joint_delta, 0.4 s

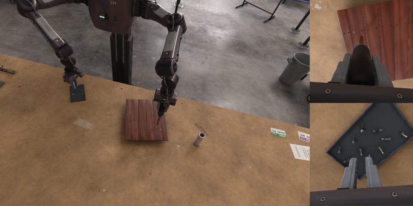R joints 91 32 -125 101 -56 -6 -103, 427 -150 48, 0 0 -100, 98 -17 0, 13. L joints 107 44 -127 53 -77 27 100, 585 457 230, 0 -2 -100, 3 -100 2, 33. Torso joints 761. Base. Camera 1228 452 1038, -64 -4 -77, -21 97 12

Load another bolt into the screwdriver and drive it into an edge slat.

R501501500502500500500500 L458476500388497510560467 B500500500
